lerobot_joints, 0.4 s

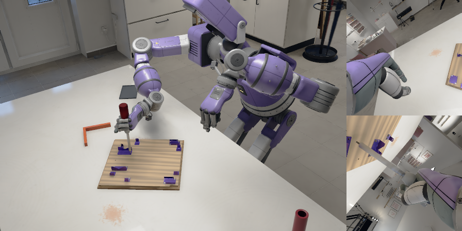R joints -56 147 61 108 -19 -65 28, 661 -81 173, 92 -39 -2, 39 92 -4, 0, tips 35 64 102, 20 41 64, 5 40 64, -10 38 58. L joints 158 77 -95 119 81 -91 54, 471 331 319, 0 0 -100, -97 -25 0, 5, tips 15 -32 124, 15 -62 125, 7 -44 74, -10 -41 66. Torso joints 337. Base. Camera 1052 1084 983, -43 -72 -55, -84 54 -6
{"right_j1.pos": -56.1, "right_j2.pos": 146.7, "right_j3.pos": 60.8, "right_j4.pos": 108.4, "right_j5.pos": -19.3, "right_j6.pos": -64.6, "right_j7.pos": 28.0, "right_grip.pos": 0, "right_thumb_x.pos": 34.9, "right_thumb_y.pos": 64.4, "right_thumb_z.pos": 102.1, "right_index_x.pos": 20.5, "right_index_y.pos": 41.0, "right_index_z.pos": 64.2, "right_middle_x.pos": 5.3, "right_middle_y.pos": 40.2, "right_middle_z.pos": 63.9, "right_ring_x.pos": -10.0, "right_ring_y.pos": 37.6, "right_ring_z.pos": 58.5, "left_j1.pos": 158.0, "left_j2.pos": 76.9, "left_j3.pos": -94.5, "left_j4.pos": 118.9, "left_j5.pos": 80.8, "left_j6.pos": -91.4, "left_j7.pos": 54.1, "left_grip.pos": 6, "left_thumb_x.pos": 15.0, "left_thumb_y.pos": -32.3, "left_thumb_z.pos": 124.2, "left_index_x.pos": 15.4, "left_index_y.pos": -61.6, "left_index_z.pos": 125.1, "left_middle_x.pos": 6.7, "left_middle_y.pos": -43.8, "left_middle_z.pos": 74.0, "left_ring_x.pos": -9.8, "left_ring_y.pos": -40.5, "left_ring_z.pos": 66.2, "t1.pos": 336.8, "forward.pos": 0.0, "left.pos": 0.0, "turn_left.pos": 0.0}

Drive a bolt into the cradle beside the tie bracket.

{"right_j1.pos": -56.8, "right_j2.pos": 146.4, "right_j3.pos": 60.6, "right_j4.pos": 108.0, "right_j5.pos": -20.2, "right_j6.pos": -64.1, "right_j7.pos": 28.9, "right_grip.pos": 0, "right_thumb_x.pos": 34.5, "right_thumb_y.pos": 64.5, "right_thumb_z.pos": 102.0, "right_index_x.pos": 20.6, "right_index_y.pos": 47.9, "right_index_z.pos": 59.1, "right_middle_x.pos": 5.1, "right_middle_y.pos": 47.2, "right_middle_z.pos": 59.9, "right_ring_x.pos": -10.1, "right_ring_y.pos": 38.6, "right_ring_z.pos": 56.2, "left_j1.pos": 158.0, "left_j2.pos": 76.9, "left_j3.pos": -94.5, "left_j4.pos": 118.9, "left_j5.pos": 80.8, "left_j6.pos": -91.4, "left_j7.pos": 54.1, "left_grip.pos": 6, "left_thumb_x.pos": 15.2, "left_thumb_y.pos": -31.6, "left_thumb_z.pos": 124.1, "left_index_x.pos": 15.4, "left_index_y.pos": -61.6, "left_index_z.pos": 125.1, "left_middle_x.pos": 6.7, "left_middle_y.pos": -43.7, "left_middle_z.pos": 74.0, "left_ring_x.pos": -9.8, "left_ring_y.pos": -40.6, "left_ring_z.pos": 65.7, "t1.pos": 336.9, "forward.pos": -0.1, "left.pos": 0.1, "turn_left.pos": 0.0}
